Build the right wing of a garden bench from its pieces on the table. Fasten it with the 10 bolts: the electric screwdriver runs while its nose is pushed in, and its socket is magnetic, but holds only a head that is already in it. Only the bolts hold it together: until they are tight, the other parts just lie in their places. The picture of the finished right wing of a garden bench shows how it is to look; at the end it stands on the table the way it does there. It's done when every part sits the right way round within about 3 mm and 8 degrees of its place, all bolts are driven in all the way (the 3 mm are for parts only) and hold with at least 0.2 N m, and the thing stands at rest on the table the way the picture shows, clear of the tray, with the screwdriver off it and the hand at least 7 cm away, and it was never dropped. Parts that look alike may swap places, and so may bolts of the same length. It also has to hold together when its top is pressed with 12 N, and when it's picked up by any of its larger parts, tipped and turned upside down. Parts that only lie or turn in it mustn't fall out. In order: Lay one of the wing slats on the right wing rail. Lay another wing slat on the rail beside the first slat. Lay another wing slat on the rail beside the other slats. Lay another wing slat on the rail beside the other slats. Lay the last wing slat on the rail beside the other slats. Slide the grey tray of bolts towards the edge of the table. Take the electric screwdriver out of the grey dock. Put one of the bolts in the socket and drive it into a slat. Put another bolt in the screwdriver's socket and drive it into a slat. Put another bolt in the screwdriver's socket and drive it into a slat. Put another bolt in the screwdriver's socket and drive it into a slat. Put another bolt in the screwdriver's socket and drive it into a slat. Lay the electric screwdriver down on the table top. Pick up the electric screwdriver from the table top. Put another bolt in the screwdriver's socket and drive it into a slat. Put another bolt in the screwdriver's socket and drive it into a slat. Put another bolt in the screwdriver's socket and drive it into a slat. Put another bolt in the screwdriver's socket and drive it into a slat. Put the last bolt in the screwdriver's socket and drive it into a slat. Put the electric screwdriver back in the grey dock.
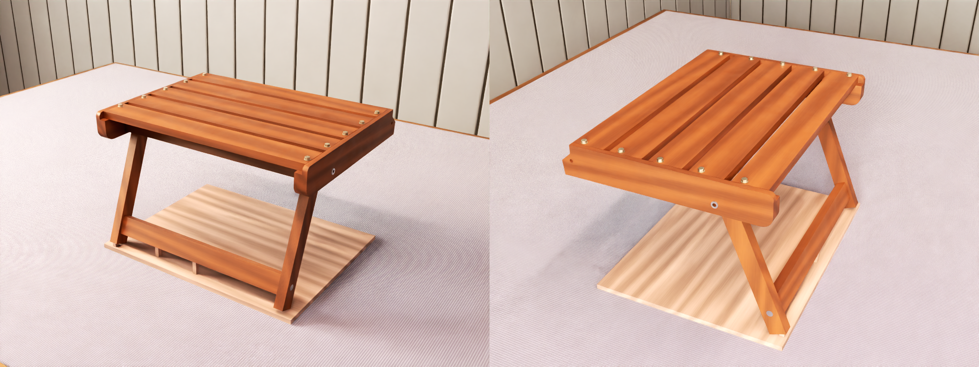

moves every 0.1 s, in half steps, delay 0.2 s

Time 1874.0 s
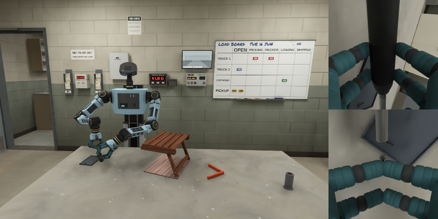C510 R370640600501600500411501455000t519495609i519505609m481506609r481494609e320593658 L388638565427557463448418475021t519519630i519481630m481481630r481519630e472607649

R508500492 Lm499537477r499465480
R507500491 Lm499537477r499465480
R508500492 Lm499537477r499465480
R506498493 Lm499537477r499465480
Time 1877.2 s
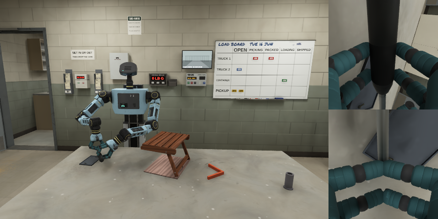C510 R373640594501600500411501455000t519496609i519505609m481505609r481495609e324593654 L388638564427557462448418475021t519519630i519481630m481481630r481519630e472607649

R503498501t500504497i500494496m500494496r500506496 Lm499537477r499465480
R502498504t500501499i500499499m500499499r500501499 Lm499537477r499465480
Rt500498500i500502500m500502500r500498500 L500498504m499537477r499465480
R500498504t500496500i500504500m500504500r500496500 Lm499537477r499465480
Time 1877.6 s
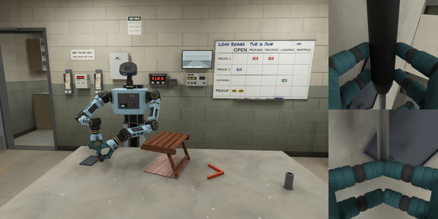C510 R373641594501600500411500455000t519496609i519505609m481506609r481494609e324593654 L388638564427557462448418475021t519519630i519481630m481481630r481519630e472607649

R500498506t500499500i500501500m500501499r500499499 Lm499537477r499465480
R499498509t500497500i500503500m500502499r500498499 L502496499m499537477r499465480
R497498514t500494500i500506500m500504500r500496500 L506494493m499537477r499465480
R492498523 L514488481m499537477r499465480
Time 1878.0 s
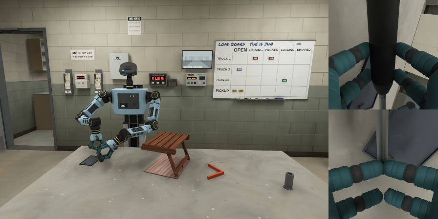C510 R372640595501600500411501455000t519493609i519507609m481508609r481492609e323593655 L388638564427557463448418475021t519519630i519481630m481481630r481519630e472607649

R488498529t500497500i500503500m500502500r500498500 L522480474498500501500m499537477r499465480
R484500530500496500500 L533466465493502499500m499537477r499465480
R484502528500490500500 L545452462487506499500m499537477r499465480
R484504524501480502500t500502499i500496498m500496498r500504498 L557436459476510499500m499537477r499465480
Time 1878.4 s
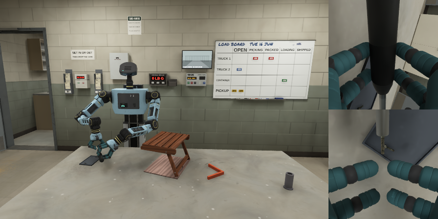C510 R370640599501600500411501455007t519488609i519512609m481511609r481489609e320593658 L391636560427557463448418476021t519519630i519481630m481481630r481519630e472605646

R487504516501472502500t500504497i500494496m500494496r500506496 L568426461469514498500m499537477r499465480e548484480
R493506505500464500500t500504497i500493495m500493495r500507495 L576420464462518498500m499537477r499465480
R497506497500460500500t500500501i500501501m500501501r500499501 L579416467460520497500m499537477r499465480
R498508490500456500500i500503503m500503503r500497503 L582416468458520498500m499537477r499465480
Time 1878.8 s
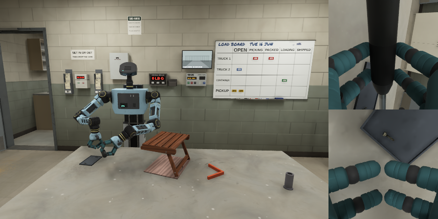C510 R368641602500600500418500442000t519492607i519507606m481507606r481493606e318592660 L401624553425552459446416493021t519519630i519481630m481481630r481519630e479602643

R498508490500456500500 L580414469457518496500m499537477r499465480
R497508488500456500500 L579414467457516496500m499537477r499465480
R497508488500456500500 L578414468457516496500m499537477r499465480
R495508489500454500500 L578414469456514494500m499537477r499465480
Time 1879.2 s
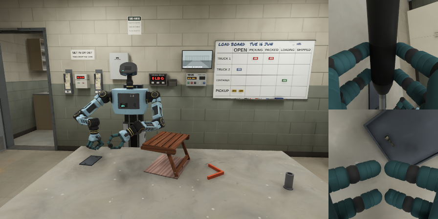C510 R367643600500600500436501423003t519490609i519509609m481509609r481490609e318591659 L415610547421543456445419520021t519519630i519481630m481481630r481519630e488600641

R495508489500454500500 L580414469455514495500m499537477r499465480
R495510489500456500500 L580414469455512495500m499537477r499465480
R497508488500456500500 L579414467455512495500m499537477r499465480
R497508488498456501500e502488488 L579414467455510495500m499536477r499465480
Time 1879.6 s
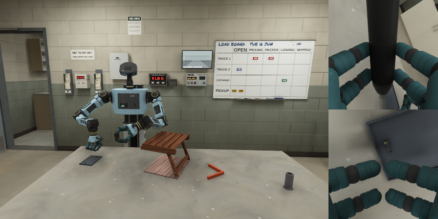C510 R367645598500600501459501409003t519490609i519510609m481510609r481490609e318590657 L428595541419534453445430545021t519519630i519481630m481481630r481519630e494596639

R498510490498458501500 L581414466455510495500m499536477r499465480
R496518491500462500500 L582414468455508495500m499536477r499465480
R497524493500468500500 L581416471456508494500m499536477r499465480
R498528494499476498500 L581422477456506492500m499536477r499465480
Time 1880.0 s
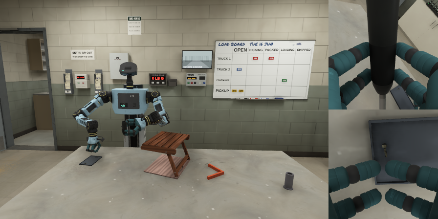C510 R366647595500600501483501401003t519490609i519510609m481510609r481490609e318589656 L442581535416523450446446565021t519519630i519481630m481481630r481519630e497590636

R499528498 L583430487454504493500m499536477r499465480
R501524502500492500500 L588446504454504493500r499465480
R499518503 L592462522454504493500r499465480
R499510503 L595482541456502492500i499535480m499536478r499465480
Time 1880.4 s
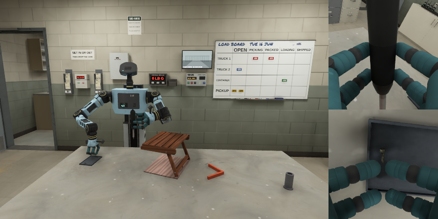C510 R366652594500600501494501400003t519490609i519510609m481510609r481490609e320589655 L457569532415514449447468579021t519519630i519481630m481481630r481519630e501585634

L592496550456502492500i499535480m499536478r499465480
L581510553463500494500i499535480m499536478r499465480
L564518545470500495500i499535480m499536478r499465480
L544526532479500496500i499535480m499536478r499465480
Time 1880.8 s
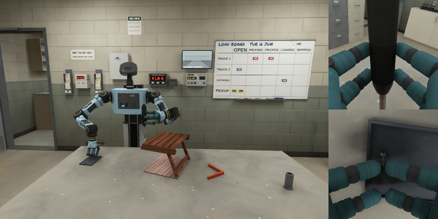C510 R366653595500600501495501400003t519490609i519510609m481510609r481490609e320590655 L473567539415504447447491584021t519519630i519481630m481481630r481519630e507589640

L526528520i499535480m499536478r499465480
L511526511i499535480m499536478r499465480
L502520506498502501500i499535480m499536478r499465480
Li499535480m499536478r499465480
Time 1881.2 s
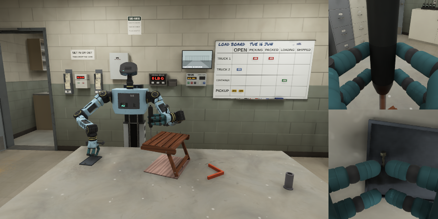C510 R366653594500600501495501400003t519490609i519510609m481510609r481490609e320590655 L479572543415501447447500585021t519519630i519481630m481481630r481519630e509593644

L497502503i499535480m499536478r499465480
Li499535480m499536478r499465480
Li499535480m499536478r499465480
Li499535480m499536478r499465480
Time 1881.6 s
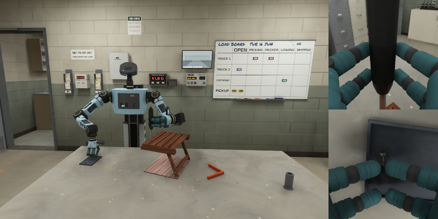C510 R366653594500600501495501400003t519490609i519510609m481510609r481490609e320590655 L479573543415500447447500585021t519519630i519481630m481481630r481519630e508593644

Li499535480m499536478r499465480
Li499535480m499536478r499465480
Li499535480m499536478r499465480
Li499535480m499536478r499465480
Li499535480m499536478r499465480
Li499535480m499536478r499465480
Li499535480m499536478r499465480
Li499535480m499536478r499465480
Li499535480m499536478r499465480
Li499535480m499536478r499465480
Li499535480m499536478r499465480
Li499535480m499536478r499465480
Li499535480m499536478r499465480
Li499535480m499536478r499465480
Li499535480m499536478r499465480
Li499535480m499536478r499465480
Li499535480m499536478r499465480
Li499535480m499536478r499465480
Li499535480m499536478r499465480
Li499535480m499536478r499465480
Li499535480m499536478r499465480
Li499535480m499536478r499465480
Li499535480m499536478r499465480
Li499535480m499536478r499465480
Li499535480m499536478r499465480
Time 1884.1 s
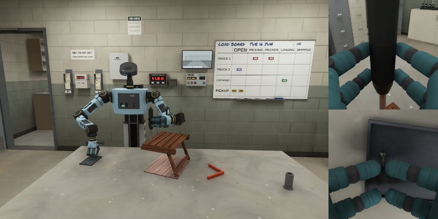C510 R366653594500600501495501400003t519490609i519510609m481510609r481490609e320590655 L479573543415500447447500585021t519519630i519481630m481481630r481519630e508593644

Li499535480m499536478r499465480
Li499535480m499536478r499465480
Li499535480m499536478r499465480
Li499535480m499536478r499465480
Li499535480m499536478r499465480
Li499535480m499536478r499465480
Li499535480m499536478r499465480
Li499535480m499536478r499465480
Li499535480m499536478r499465480
Li499535480m499536478r499465480
Li499535480m499536478r499465480
Li499535480m499536478r499465480
Li499535480m499536478r499465480
Li499535480m499536478r499465480
Li499535479m499536478r499465479
L500498500i499535479m499536478r499465479
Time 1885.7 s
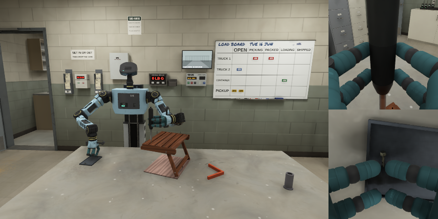C510 R366653594500600501495501400003t519490609i519510609m481510609r481490609e320590655 L479573543415500447447500585021t519519630i519481630m481481630r481519630e508593644

L498500496i499535480m499536478r499465480
L498500490i499535480m499536478r499465480
L498502486i499535480m499536478r499465480
L498504484i499535480m499536478r499465480
L498502484i499535480m499536478r499465480
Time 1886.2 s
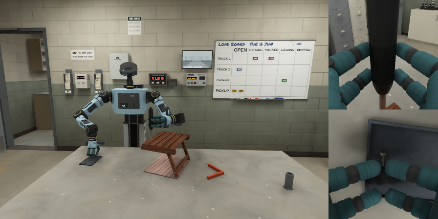C510 R366653595500600501495501400003t519490609i519510609m481510609r481490609e320590655 L479573541415500448448500585021t519519630i519481630m481481630r481519630e508592642

L498504490i499535480m499536479r499465480
L498502494i499535480m499536479r499465480
L497504499i499535479m499536478r499465479
L498502501i499535479m499536478r499465479
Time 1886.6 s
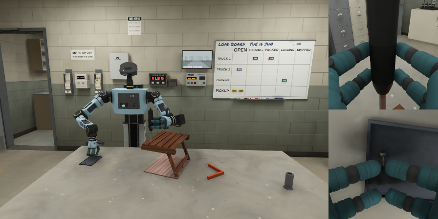C510 R366653594500600501495501400003t519490609i519510609m481510609r481490609e320590655 L479575538415500448448500585021t519519630i519481630m481481630r481519630e507590640

L499502503i499535480m499536478r499465480
Li499535480m499536479r499465480
Li499535480m499536479r499465480
Li499535479m499536478r499465479
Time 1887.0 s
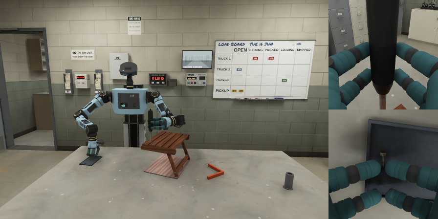C510 R366653595500600501495501400003t519490609i519510609m481510609r481490609e320590655 L479575538415500447447500585021t519519630i519481630m481481630r481519630e506590640

Li499535479m499536478r499465479
L499498503i499535480m499536479r499465480
Li499535480m499536479r499465480
Li499535480m499536479r499465480
Li499535479m499536478r499465479
L500498504i499535479m499536478r499465479
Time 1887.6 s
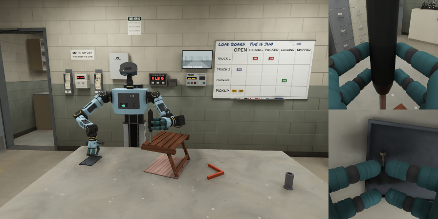C510 R366653595500600501495501400003t519490609i519510609m481510609r481490609e320590655 L479576538415500447447500585021t519519630i519481630m481481630r481519630e506590640

L500500504i499535480m499536479r499465480
L499502503i499535480m499536479r499465480
L499504503i499535480m499536479r499465480
L497504503i499535479m499536478r499465479
L497504503i499535479m499536478r499464479
L499504503i499535480m499536479r499465480
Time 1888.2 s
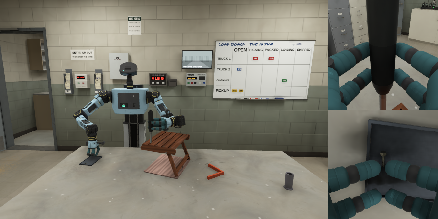C510 R366653595500600501495501400003t519490609i519510609m481510609r481490609e320590655 L479576538415500447447500585021t519519630i519481630m481481630r481519630e506590640

L500504504i499535480m499536479r499465480
L500502504i499535480m499536479r499465480
L500504504i499535479m499536478r499464479
L499506503i499535479m499536478r499465479
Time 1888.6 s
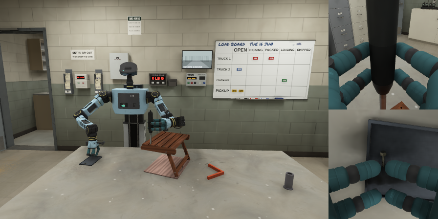C510 R366653595500600501495501400003t519490609i519510609m481510609r481490609e320590655 L479578538415500447447500585021t519519630i519481630m481481630r481519630e506591640

Li499535480m499536479r499465480
L500508500i499535480m499536479r499465480
L501508502i499535480m499536479r499465480
L499508503i499535479m499536478r499464479
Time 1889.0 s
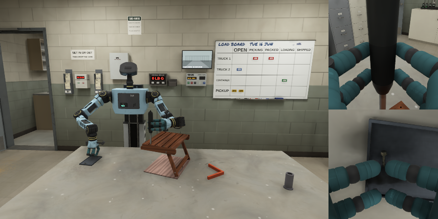C510 R366653595500600501495501400003t519490609i519510609m481510609r481490609e320590655 L479578538415500447447500585021t519519630i519481630m481481630r481519630e506591640

Li499535479m499536478r499464479
Li499535480m499536479r499465480
L500506500i499535480m499536479r499465480
Li499535480m499536479r499465480
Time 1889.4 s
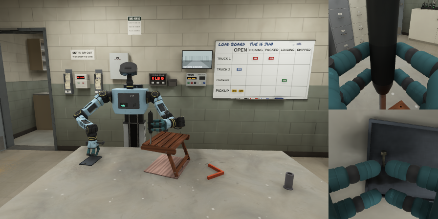C510 R366653595500600501495501400003t519490609i519510609m481510609r481490609e320590655 L478578538415499447447500585021t519519630i519481630m481481630r481519630e506591640

Li499535480m499536479r499465480
L499506503i499535479m499535478r499464479
Li499535479m499535478r499464479
Li499535480m499536479r499464480
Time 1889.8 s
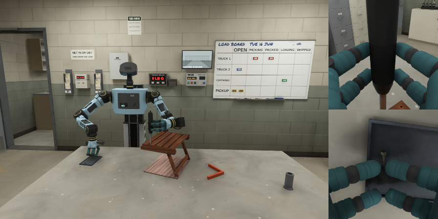C510 R366653595500600501495501400003t519490609i519510609m481510609r481490609e320590655 L478579538415500447447500585021t519519630i519481630m481481630r481519630e506591640

L501506502i499535480m499536479r499465479
Li499535480m499536479r499465479
Li499535480m499535479r499464479
Li499535480m499535479r499464480
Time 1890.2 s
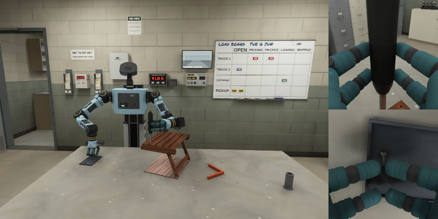C510 R366653595500600501495501400003t519490609i519510609m481510609r481490609e320590655 L478579538415500447447500585021t519519630i519481630m481481630r481519630e506591640

L499506503i499535480m499535479r499464479
Li499535480m499535479r499464479
Li499535480m499535479r499464479
Li499535480m499536479r499465479
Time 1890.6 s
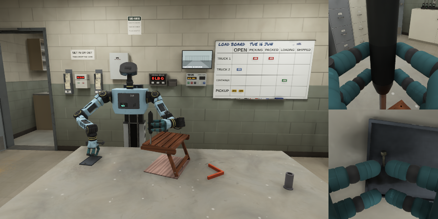C510 R366653595500600501495501400003t519490609i519510609m481510609r481490609e320590655 L478579538415500447447500585021t519519630i519481630m481481630r481519630e506591640

L500506500i499535480m499536479r499465479
Li499535480m499536479r499465479
Li499535480m499535479r499464479
L499506503i499535480m499535479r499464479
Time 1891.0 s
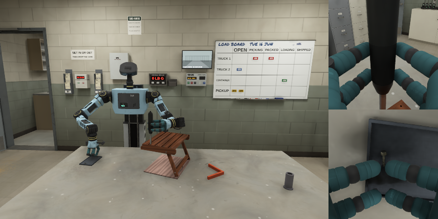C510 R366653595500600501495501400003t519490609i519510609m481510609r481490609e320590655 L478579538415499447447501585021t519519630i519481630m481481630r481519630e506591640

Li499535480m499535479r499464479
L501508502i499535480m499535479r499464479
Li499535480m499535479r499465479
Li499535480m499535479r499464479
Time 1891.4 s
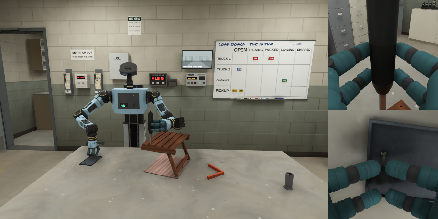C510 R366653595500600501495501400003t519490609i519510609m481510609r481490609e320590655 L478579538415500447447501585021t519519630i519481630m481481630r481519630e506591640

Li499535480m499535479r499464479
Li499535480m499535479r499464479
Li499535480m499535479r499464479
Li499535480m499535479r499464479
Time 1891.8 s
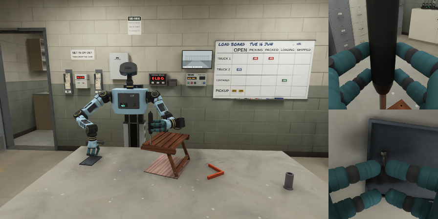C510 R366653595500600501495501400003t519490609i519510609m481510609r481490609e320590655 L479579538415499447447501585021t519519630i519481630m481481630r481519630e506591640

L499506503i499535480m499535479r499464479
Li499535480m499535479r499464479
Li499535480m499535479r499464479
Li499535480m499535479r499464479
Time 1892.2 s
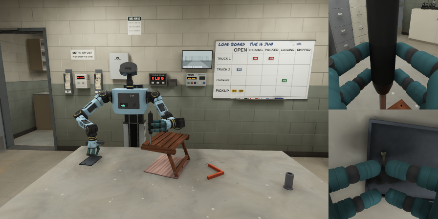C510 R366653595500600501495501400003t519490609i519510609m481510609r481490609e320590655 L478579538415500447447500585021t519519630i519481630m481481630r481519630e506591640

Li499535480m499535479r499464479
Li499535480m499535479r499464479
L501506502i499535480m499535479r499464479
Li499535480m499535479r499464479
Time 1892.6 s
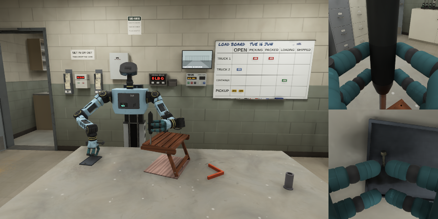C510 R366653595500600501495501400003t519490609i519510609m481510609r481490609e320590655 L478579538415500447447501585021t519519630i519481630m481481630r481519630e506591640

Li499535480m499535479r499464479
L498506501i499535480m499535479r499464479
L498508501i499535480m499535479r499464479
Li499535480m499535479r499464479
